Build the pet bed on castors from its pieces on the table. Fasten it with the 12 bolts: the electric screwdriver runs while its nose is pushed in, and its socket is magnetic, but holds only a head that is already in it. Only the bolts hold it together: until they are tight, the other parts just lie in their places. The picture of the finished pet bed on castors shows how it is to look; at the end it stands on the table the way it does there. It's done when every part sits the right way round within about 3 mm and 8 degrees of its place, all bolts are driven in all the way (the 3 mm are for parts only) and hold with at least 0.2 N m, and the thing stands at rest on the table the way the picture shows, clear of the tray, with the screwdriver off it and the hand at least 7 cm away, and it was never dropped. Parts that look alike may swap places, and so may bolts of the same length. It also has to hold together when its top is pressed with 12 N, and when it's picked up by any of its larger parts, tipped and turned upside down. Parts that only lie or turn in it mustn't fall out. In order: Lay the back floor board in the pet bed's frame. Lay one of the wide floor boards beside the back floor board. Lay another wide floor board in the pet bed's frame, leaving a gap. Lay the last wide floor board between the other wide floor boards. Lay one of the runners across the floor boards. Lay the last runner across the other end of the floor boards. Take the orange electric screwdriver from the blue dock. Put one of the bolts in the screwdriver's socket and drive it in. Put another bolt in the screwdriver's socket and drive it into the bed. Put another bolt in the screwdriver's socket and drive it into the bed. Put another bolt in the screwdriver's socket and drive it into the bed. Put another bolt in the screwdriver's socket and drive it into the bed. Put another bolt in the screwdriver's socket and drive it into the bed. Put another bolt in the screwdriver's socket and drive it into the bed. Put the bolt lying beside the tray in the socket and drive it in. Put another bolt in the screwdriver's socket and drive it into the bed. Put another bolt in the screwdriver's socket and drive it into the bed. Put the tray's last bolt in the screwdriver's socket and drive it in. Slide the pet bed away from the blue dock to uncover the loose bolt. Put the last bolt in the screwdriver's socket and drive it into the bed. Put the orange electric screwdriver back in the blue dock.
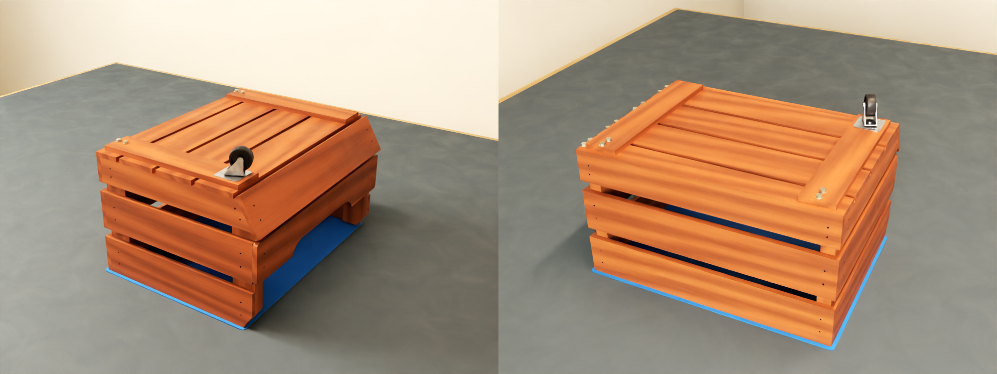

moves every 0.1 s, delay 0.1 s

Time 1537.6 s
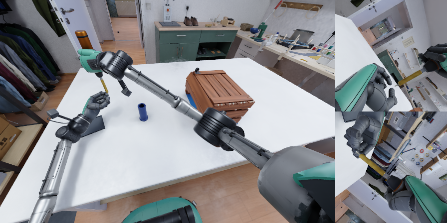C547 R431552363476512596404515475000t534564602i520539566m505538566r491534562l478532559e538570295 L435589348586480547548499412001t518465607i518441608m507457575r490460566l479461559e426603223 E486537

R517480503497493501500 L500507500
R527473505495489501500 L501506500
R535470507493485501500 L501504500
R540468507493484502500 L501502499
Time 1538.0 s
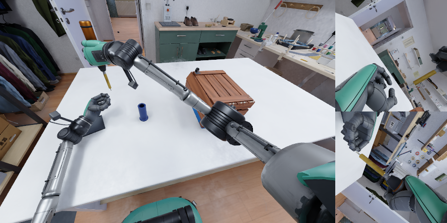C547 R439544364465516592408513463000t534564602i520539566m505537566r491534562l478532559e549563300 L435592348586480547548499412001t518465607i518441608m507457575r490460566l479461559e427603223 E486537

R543470507494485503500
R545474506497487505500
R547478506499489506500
R549483506499491507500l500509489
